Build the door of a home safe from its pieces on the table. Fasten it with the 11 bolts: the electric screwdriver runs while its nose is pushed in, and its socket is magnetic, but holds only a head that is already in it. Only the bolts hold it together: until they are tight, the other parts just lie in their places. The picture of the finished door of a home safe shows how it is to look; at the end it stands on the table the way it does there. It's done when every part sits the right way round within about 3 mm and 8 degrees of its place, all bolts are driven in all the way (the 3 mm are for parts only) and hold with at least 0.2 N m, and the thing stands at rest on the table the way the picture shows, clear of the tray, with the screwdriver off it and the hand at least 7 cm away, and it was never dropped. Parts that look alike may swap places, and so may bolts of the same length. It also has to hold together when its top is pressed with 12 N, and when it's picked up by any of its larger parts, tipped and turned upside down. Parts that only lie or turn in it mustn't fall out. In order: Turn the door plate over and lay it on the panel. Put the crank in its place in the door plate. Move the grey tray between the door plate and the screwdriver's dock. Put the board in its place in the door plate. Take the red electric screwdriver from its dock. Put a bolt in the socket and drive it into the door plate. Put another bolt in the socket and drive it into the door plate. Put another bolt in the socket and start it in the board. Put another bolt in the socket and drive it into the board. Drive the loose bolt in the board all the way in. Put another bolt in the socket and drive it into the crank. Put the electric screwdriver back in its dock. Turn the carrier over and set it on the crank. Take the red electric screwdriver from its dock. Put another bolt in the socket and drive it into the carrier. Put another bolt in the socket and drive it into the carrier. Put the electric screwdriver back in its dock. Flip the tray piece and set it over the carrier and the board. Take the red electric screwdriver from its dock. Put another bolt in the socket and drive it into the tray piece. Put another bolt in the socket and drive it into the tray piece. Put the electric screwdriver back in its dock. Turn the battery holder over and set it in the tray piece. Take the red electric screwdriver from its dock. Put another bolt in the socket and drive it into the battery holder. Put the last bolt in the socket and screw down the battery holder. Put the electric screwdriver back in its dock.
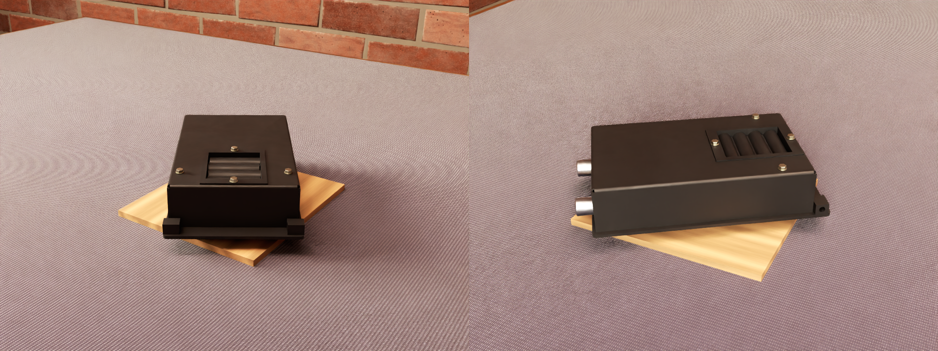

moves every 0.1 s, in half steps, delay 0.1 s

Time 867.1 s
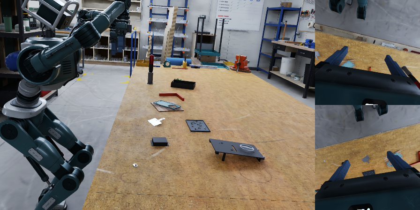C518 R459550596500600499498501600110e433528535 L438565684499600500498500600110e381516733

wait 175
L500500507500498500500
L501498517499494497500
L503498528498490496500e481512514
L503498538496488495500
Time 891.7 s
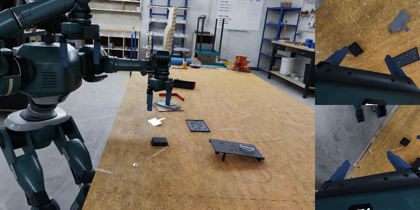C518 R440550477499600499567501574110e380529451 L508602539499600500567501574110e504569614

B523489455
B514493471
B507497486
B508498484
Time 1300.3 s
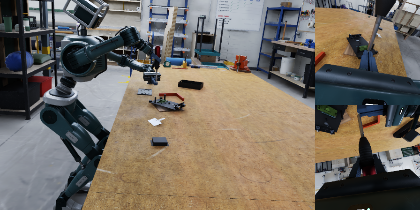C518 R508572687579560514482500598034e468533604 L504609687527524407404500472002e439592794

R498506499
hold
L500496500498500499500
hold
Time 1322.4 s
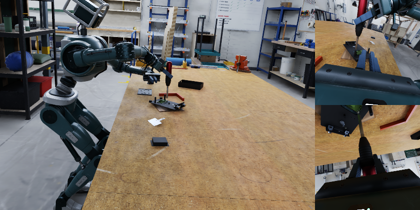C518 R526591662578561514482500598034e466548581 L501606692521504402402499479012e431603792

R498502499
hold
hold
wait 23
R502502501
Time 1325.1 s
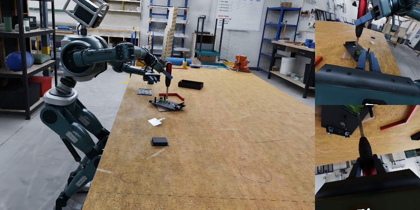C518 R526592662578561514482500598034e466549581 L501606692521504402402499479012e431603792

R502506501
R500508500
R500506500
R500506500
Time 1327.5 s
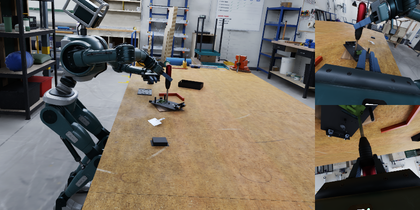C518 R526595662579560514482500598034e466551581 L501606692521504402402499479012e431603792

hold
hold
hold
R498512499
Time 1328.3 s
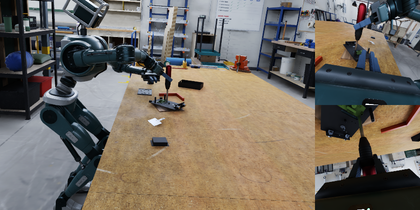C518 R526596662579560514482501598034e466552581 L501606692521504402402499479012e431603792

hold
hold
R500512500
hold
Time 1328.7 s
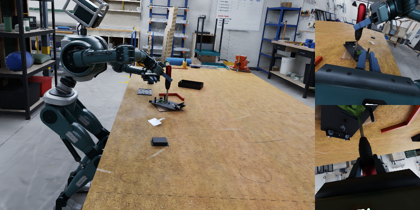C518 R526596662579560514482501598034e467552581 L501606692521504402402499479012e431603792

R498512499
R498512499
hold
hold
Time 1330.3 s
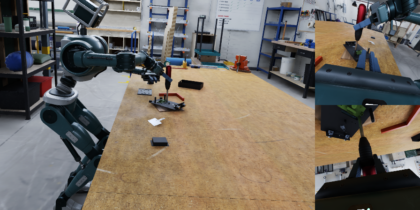C518 R526596662579560514482501598034e467559580 L501606692521504402402499479012e431603792

hold
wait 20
R500512500 L501502503501500498500
R500508500 L500502507502500497497
R502504501 L496504514513502487506
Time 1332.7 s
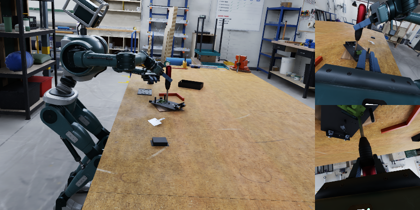C518 R526596662579560514482500598034e467559580 L501606692521504402402499479012e431603792

R502500501 L491508521524504475500
R500498500 L487514527534508463500
R500496500 L484518528544512452500
R500494500 L482520531551516445500
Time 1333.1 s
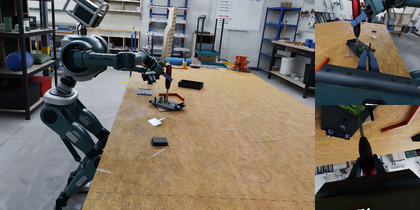C518 R526595662578560514482500598034e467558580 L499608697519520404404525486008e429596797

R499492502 L481522533555522443500
R499488502 L481522533554528444500
R499486502 L482520531552532448500
R497478501 L483520532552538451500
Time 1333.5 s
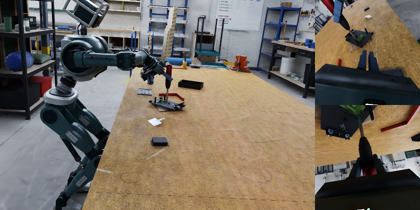C518 R526594662578561514482500598034e467558580 L495613704518549414424562519008e429588800

R497466501 L482520531553542453500
R492448504 L481520533552546458500
R483434511 L482518534550550461500
R468426522 L482518534549554466500
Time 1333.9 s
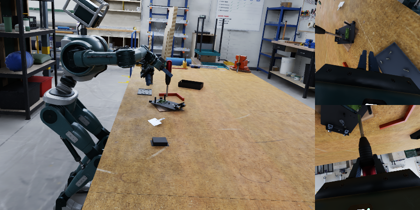C518 R525585663578561515482500598034e467552581 L491617711514574434461566565008e431584800

R453422531 L481520536550558468500
R448428535 L481518536549560473500
R452440533 L481514536548562479500
R463456526 L481514536546564485500
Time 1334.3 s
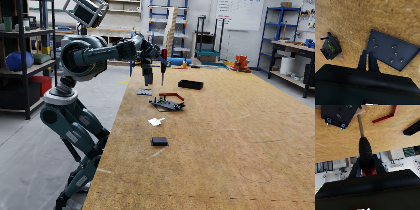C518 R516571668578561515482500598034e467545585 L488620718510589456503544590008e435582799

R477474516 L479516539545566489500e528486487
R489486509 L481520536540562493500
L484522528534554496500
L488524518524538499500
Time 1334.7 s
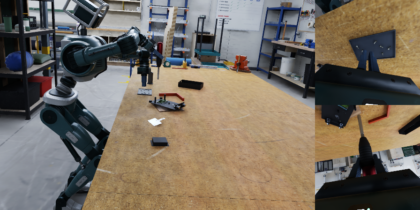C518 R511565672578561514482500598034e467541589 L484624726504599485550511586008e440580797

L491526513516524501500
L496522509509512501500
L498516503
L500508500
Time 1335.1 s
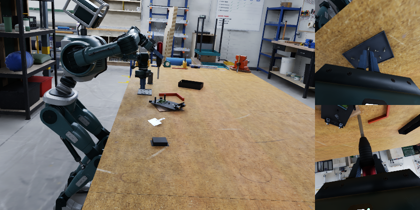C518 R511565672578561514482500598034e467541589 L482629730502600498567500574008e442581795

L501502498500500500500
hold
L500500500
hold
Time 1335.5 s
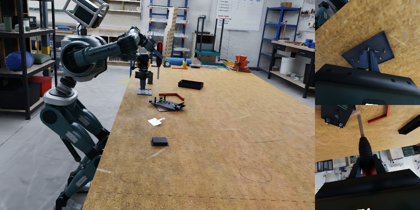C518 R511565672578561514482500598034e467541589 L482630729502600498567500574008e442581795

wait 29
L500504500500498500500
L500508500500494500500
L500510500500492500500
L500508500500494500500
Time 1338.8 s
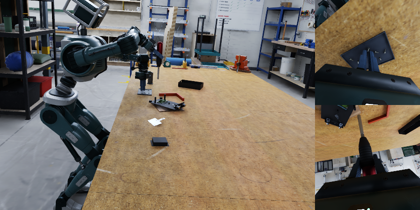C518 R511565672578561514482500598034e467541589 L482631729502600498565500576008e442582795

L500508500
L500508500
L500508500
L500506500
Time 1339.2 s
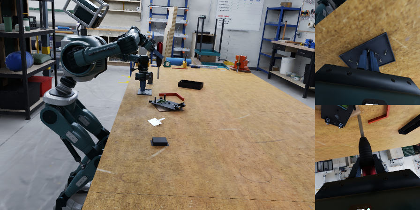C518 R511565672578561514482500598034e467541589 L482633729502600498564500577008e442583795

L498506499
L500500500
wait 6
L498500499500500500492
hold
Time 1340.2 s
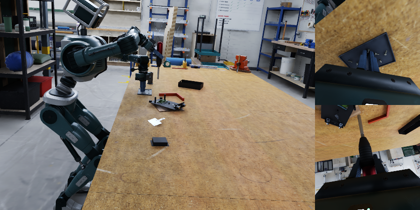C518 R511565672578561514482500598034e467541589 L482633729502600498564500577003e442583795

hold
L500500500
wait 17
L500496500
L501488498498498499500
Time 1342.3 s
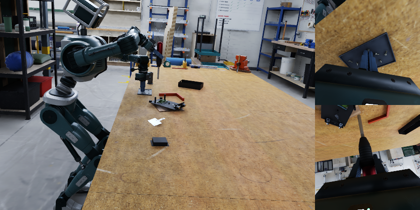C518 R511565672578561514482500598034e467541589 L482633729502600498564500577002e442583795

L503480495496492499500
L505472489491480499500
L509470482482468498500
L511476476474454499500
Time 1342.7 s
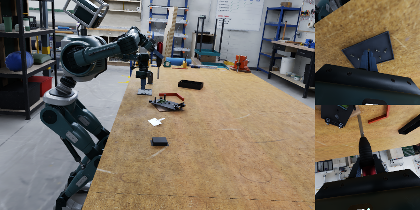C518 R511565672578561514482500598034e467541589 L483628727504600491552506585002e441582795

L514482471466442504500
L519484464460432507500
L520484463456428512500
L520484466454430515500
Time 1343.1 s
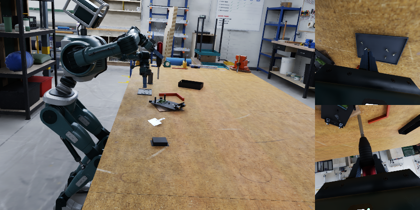C518 R511565672578561514482500598034e467541589 L486624721509595470513529595002e438583797

L522482464453432519500
L520482463452434526500
L520482463451436530500
L518482466452444533500
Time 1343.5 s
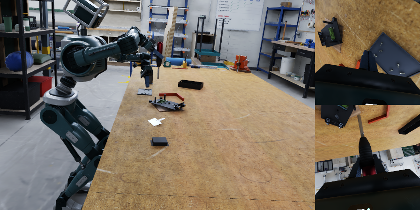C518 R511565672578561514482500598034e467541589 L491621713516581444460557572002e433585799

L517482468452448536500
L519482467449450541500e489512502
R498498503 L520482466447452547500
R498498511 L520482466445456550500
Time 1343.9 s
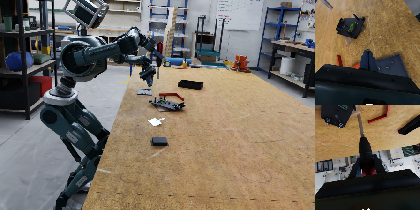C518 R511565672578561514482500598034e467541589 L495617705521561424422558525002e431588800

R494500523 L519480464444462552500
R491500539 L519480464446466553500
R488502550 L519480464452472550500
R490508551 L516482465462482539500
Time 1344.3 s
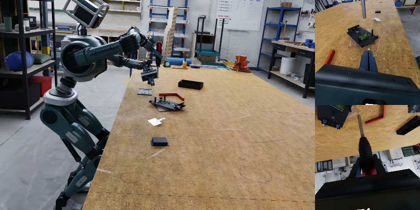C518 R509566680578561514482500598034e470539597 L500612697526534409404518480002e431596797

R491514542 L514484464471488529500
R493516529 L512486460482492517500
R496516514 L510490463493496507500
R497514505 L508494474
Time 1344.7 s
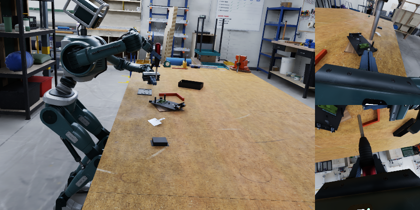C518 R508569687578561514482500598034e471539603 L502609689527524407404500472002e434599793

R499508502 L506498484500500500500
L502498494
hold
hold
hold
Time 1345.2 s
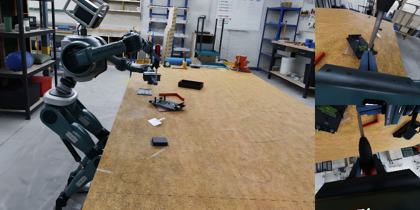C518 R508570687578561514482500598034e472540604 L503609687527524407404500472002e437600791

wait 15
R498502499
R497508498
R497508498
R498506499
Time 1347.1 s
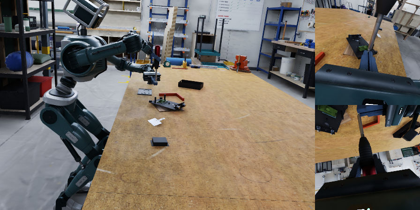C518 R507572687578561514482500598034e472541604 L503609687527524407404500472002e436600791

R500506500
R499506502
hold
hold
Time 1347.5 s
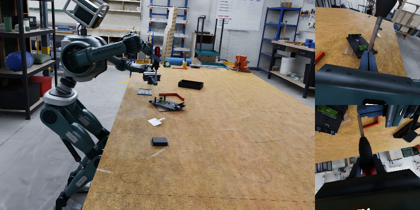C518 R507573687578560514482500598034e472541604 L503609687527524407404500472002e436600791

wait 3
R500504500
R500506500
R498510499
R497512501
R500512500
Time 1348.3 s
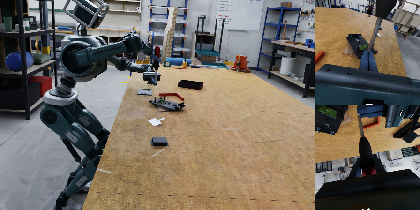C518 R507573687579560515482500598034e472542604 L503609687527525407404500472002e437600791

R500510500 L501494498
hold
hold
R499504502
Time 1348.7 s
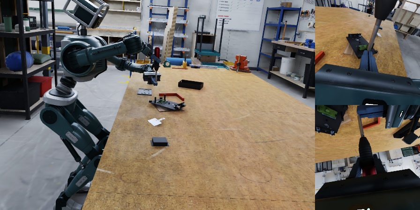C518 R507574687579559514482501598034e472542604 L503609686527525407404500472002e437599791

hold
hold
hold
hold
hold
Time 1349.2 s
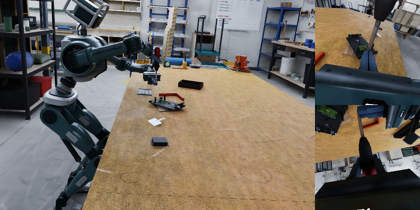C518 R508574687579560514482501598034e472542604 L504609686527524407404500472001e437600791

L500498500498500499514
L500498500498500499511
hold
hold
hold
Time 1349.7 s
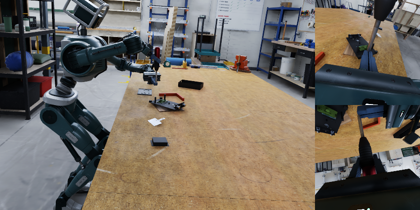C518 R508574687579560514482501598034e472542604 L503609686527524407404500472001e437600791

hold
hold
hold
hold
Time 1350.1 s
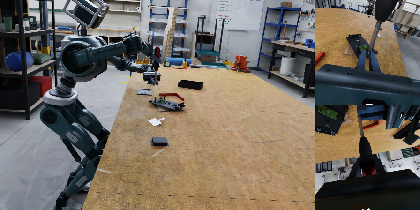C518 R507574687578561514482501598034e472542604 L504609686527524407404500472012e437600791

hold
R499500502
hold
R498496499
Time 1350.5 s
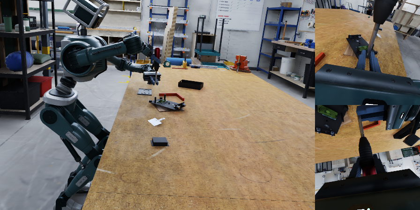C518 R508574687578560514482500598034e472542604 L504608686527524407404500472012e437600791

R498496499
R498492499
R500484500499500502500 L499500504497498501500
R503478495 L497498508494498498500
R511480483 L498494513489496495500
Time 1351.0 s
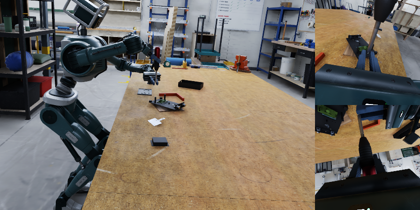C518 R508573687578561514482500598034e472542604 L504608687528523407404500472012e436600791

R522488467 L496492517484494494500
R534502448 L495490518481494492500
R543516432 L496490517481494492500
R549524422 L498494513486494496500
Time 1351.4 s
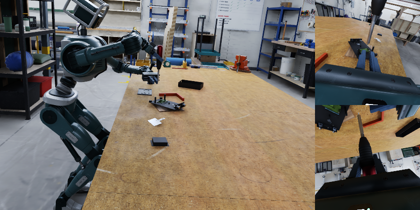C518 R512571680578561514482500598034e471542597 L503607690532511406405501468012e430605792

R554524418 L499496509492496497500
R554524416
R552526415
R550524421
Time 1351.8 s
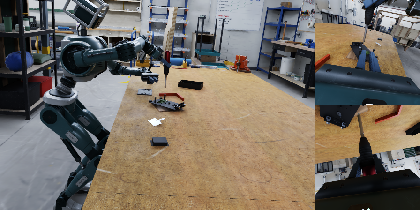C518 R525578660578561514481500598034e464551577 L502606692535504406406501465012e426609792

R544526431
R533534447
R522542464
R509544482
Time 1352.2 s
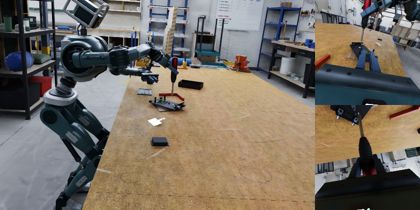C518 R534585647578561514481500598034e460557570 L502606692535504406406501465012e426609792

R502538497
R498524503
R498510503
R499502502
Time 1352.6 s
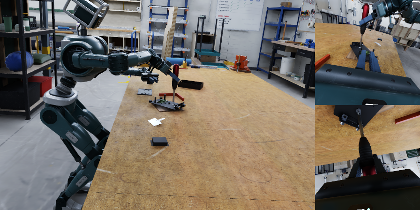C518 R535592646578561514482500598034e460559569 L503606692535504406406501465012e426609792

hold
hold
hold
hold
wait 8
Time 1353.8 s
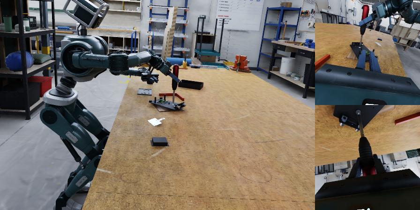C518 R535592646578561514482500598034e460560569 L502606692535504406406501465012e426609792

hold
hold
hold
hold
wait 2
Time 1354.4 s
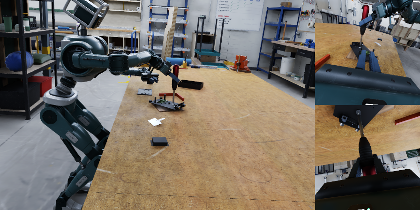C518 R535592646578561514482500598034e460560569 L502606692535504406406501465012e426609792

hold
hold
hold
hold
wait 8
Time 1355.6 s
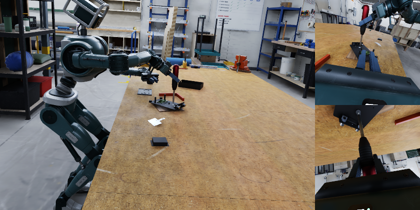C518 R535592646578561514482500598034e460560569 L502606692535504406406501465012e426609792

hold
hold
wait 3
R500502500
R501504498
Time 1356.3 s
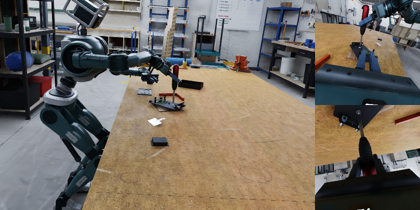C518 R535592646578561514482500598034e460560569 L502606692535504406406501465012e426609792

R500506500
R500506500
R499508502
R500506500
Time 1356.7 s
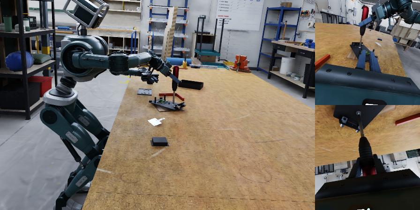C518 R535594646578561514482500598034e460561569 L502606692535504406406501465012e426609792

R500504500
R500504500
R500506500
R500498500
